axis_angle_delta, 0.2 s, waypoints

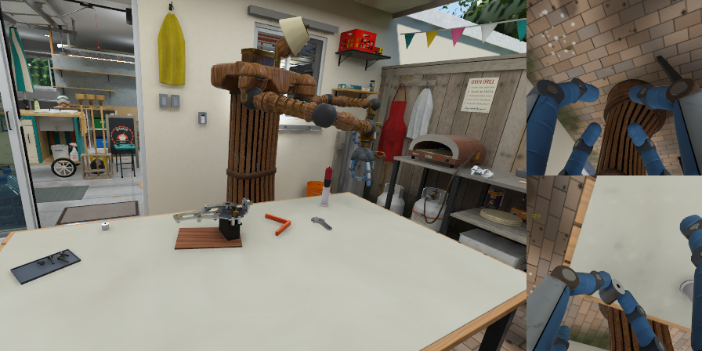R 577 191 153, 0 0 -100, -68 -74 0, 20, tips 0 -19 178, 115 0 177, 0 20 178, -116 0 177. L 385 612 294, -14 0 -99, 99 8 -14, 61, tips 0 40 179, 41 0 179, 0 -40 179, -41 0 179. Base. Camera 1142 -1274 540, -64 71 -27, 73 68 7

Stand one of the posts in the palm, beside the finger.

right position: 0.1 0.0 4.1; rotation: -0.43 0.85 -0.29 0.3; gripper: 0.5; thumb: 0.0 0.7 -0.4; index: 0.1 0.0 0.0; middle: 0.0 -1.0 -0.5; ring: 0.0 0.0 0.0
left position: 0.0 0.0 0.0; gripper: 6.1; thumb: 0.0 0.0 0.0; index: 0.1 0.0 -0.1; middle: -0.1 0.0 -0.1; ring: 0.0 0.0 0.0
base: 0.0 0.0 0.0
